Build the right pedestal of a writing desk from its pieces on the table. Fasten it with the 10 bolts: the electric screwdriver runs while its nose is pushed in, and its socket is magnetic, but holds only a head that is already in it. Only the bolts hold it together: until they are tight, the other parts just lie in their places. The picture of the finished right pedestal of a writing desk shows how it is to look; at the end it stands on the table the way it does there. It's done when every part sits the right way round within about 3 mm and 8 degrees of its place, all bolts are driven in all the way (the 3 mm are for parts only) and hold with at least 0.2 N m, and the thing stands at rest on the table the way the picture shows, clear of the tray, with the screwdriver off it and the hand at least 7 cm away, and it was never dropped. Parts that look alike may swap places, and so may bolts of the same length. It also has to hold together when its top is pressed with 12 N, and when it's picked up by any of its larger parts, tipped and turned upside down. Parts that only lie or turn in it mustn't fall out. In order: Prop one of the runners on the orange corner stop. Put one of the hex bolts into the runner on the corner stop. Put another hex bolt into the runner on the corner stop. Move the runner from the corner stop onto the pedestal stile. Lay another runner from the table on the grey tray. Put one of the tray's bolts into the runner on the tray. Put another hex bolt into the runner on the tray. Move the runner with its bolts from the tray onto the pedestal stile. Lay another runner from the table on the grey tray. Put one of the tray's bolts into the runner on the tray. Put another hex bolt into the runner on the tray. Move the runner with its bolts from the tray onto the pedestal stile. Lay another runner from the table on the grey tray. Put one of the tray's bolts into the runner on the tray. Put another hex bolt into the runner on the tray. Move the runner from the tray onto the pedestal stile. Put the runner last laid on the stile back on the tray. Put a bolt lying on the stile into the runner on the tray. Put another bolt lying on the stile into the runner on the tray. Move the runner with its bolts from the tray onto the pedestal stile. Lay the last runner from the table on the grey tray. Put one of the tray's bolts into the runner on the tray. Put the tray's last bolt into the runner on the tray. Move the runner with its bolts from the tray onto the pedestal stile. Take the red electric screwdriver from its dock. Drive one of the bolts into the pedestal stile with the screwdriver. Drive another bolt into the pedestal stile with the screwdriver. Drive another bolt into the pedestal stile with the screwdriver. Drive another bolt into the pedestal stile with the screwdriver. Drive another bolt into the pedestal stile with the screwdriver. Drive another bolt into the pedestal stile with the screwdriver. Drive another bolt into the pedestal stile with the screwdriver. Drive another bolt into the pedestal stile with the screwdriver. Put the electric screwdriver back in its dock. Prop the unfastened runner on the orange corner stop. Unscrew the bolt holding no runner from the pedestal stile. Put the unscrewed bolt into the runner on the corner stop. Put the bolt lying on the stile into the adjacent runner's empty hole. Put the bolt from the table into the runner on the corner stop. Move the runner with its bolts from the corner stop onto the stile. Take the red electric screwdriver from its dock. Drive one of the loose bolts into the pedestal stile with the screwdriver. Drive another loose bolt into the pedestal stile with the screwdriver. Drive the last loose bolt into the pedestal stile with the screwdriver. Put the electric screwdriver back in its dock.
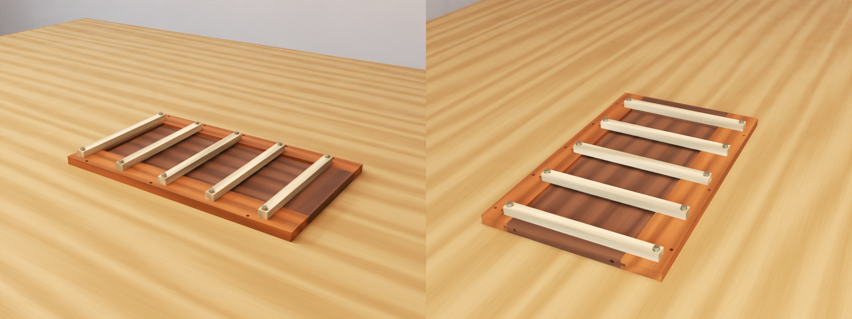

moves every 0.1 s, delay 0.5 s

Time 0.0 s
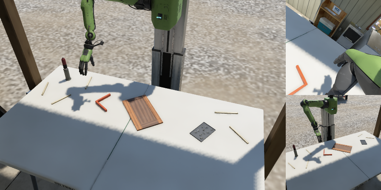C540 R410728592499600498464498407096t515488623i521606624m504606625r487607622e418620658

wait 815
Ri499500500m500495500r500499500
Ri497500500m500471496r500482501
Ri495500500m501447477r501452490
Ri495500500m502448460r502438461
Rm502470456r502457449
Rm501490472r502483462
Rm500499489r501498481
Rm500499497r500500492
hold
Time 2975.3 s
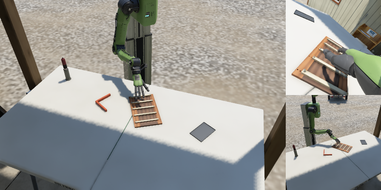C540 R497781593504600492510492401047t570586587i533644596m505651605r477645597e454741685

hold
hold
hold
hold
hold
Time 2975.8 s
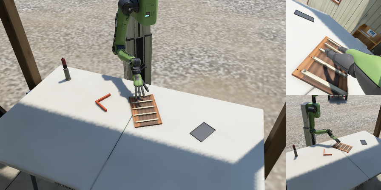C540 R497781593504600492510492401049t569588587i534646593m505657597r477648594e454741685

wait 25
R500497498499500500500
R499491494496500499500
R498482489494500498500
R497473484491501497500
R496464479489501496500
R495460477487501496500
R495458476487501495500
R496456476487500495500
R497456476487500496500
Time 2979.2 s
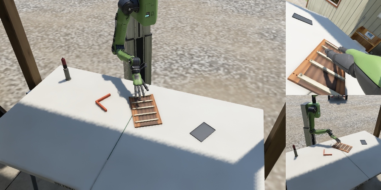C540 R497776590506599485510485402049t569588587i534646593m505657597r477648594e451740683

R497457476487500496500
R497456476488500496500
R496455477488500496500
R495454477488500496500
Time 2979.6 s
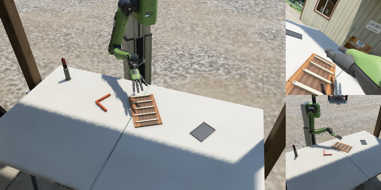C540 R495758579513594467506466406049t569588587i534646593m505657597r477648594e444737676

R494454478488500496500
R494455479488500495500
R494455479489500495500
R495455479489500494500
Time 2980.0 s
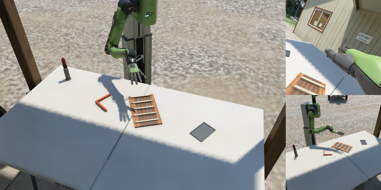C540 R494738568518585450504449414049t569588587i534646593m505657597r477648594e439732668

R496454481490500494500
R496455482490500494500
R497457483491500493500
R498463485492500494500
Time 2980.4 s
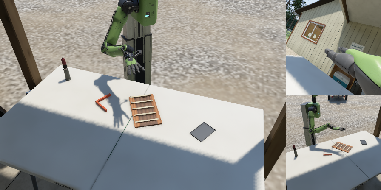C540 R492718558524574437500435424049t569588587i534646593m505657597r477648594e434725659

R498473489494500495500
R499483492496500497500
R499492496
R500497499499500499500
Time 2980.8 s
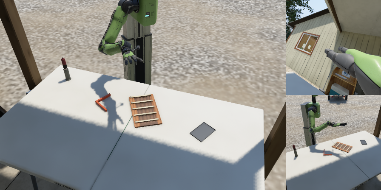C540 R490698550531561427494424435049t569588587i534646593m505657597r477648594e433719651

hold
R500500500500500500500
hold
B500500498
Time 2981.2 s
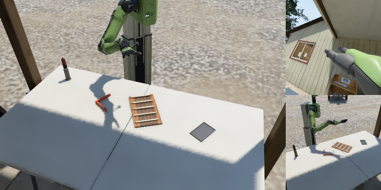C540 R490688546534553423489420440049t569588587i534646593m505657597r477648594e433717648

R496499500 B500500492
R489499500501501500500 B501500483
R482498501501502500500 B501500475
R478498502502503501500 B501500467
R478498503502503501500 B502500460
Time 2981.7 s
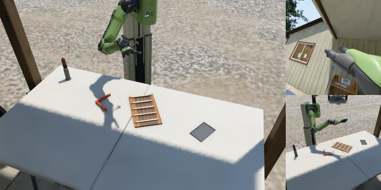C540 R490688546535553423489420441049t569588587i534646593m505657597r477648594e433717648

R480497503502502500500 B502500453
R482498502502503500500 B502500447
R482497503502503500500 B502500440
R484497504502503500500 B503500435
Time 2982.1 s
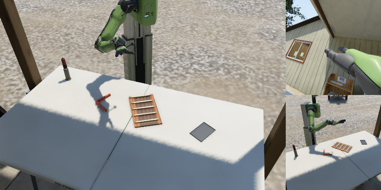C540 R474687547528554421484421441049t569588587i534646593m505657597r477648594e420712654

R486497505502503500500 B503500430
R488498504 B503500426
R490498504501502500500 B503500423
R492499505501503500500 B503500420
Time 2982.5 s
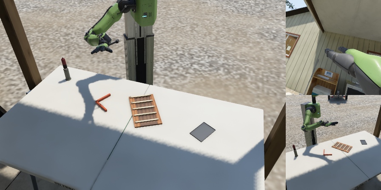C540 R438686554513557419473423442049t569588587i534646593m505657597r477648594e400703671

R494499504501502500500 B503500418
R496499503501502500500 B503500417
R497499502 B504500417
B504500418
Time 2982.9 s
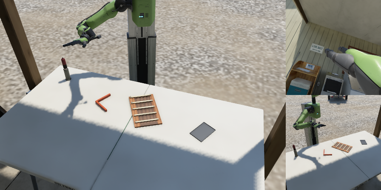C540 R396685574493559419459424449049t569588587i534646593m505657597r477648594e385695698

B503500419
R502500499 B503500421
R504500498500499500500 B503500424
R504500495499498501500 B503500428
